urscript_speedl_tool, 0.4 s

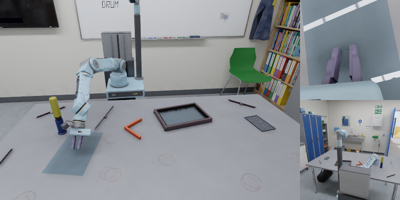R -367 616 659, -5 68 -73, -100 0 7, 17. Base. Camera 1414, 0 48 88, 100 0 0

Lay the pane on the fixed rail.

speedl(in_tool([-0.080, -0.025, -0.158, 0.30, 0.02, -0.29]), a=5)
rq_move(255)
set_base([0.000, 0.000, 0.000])
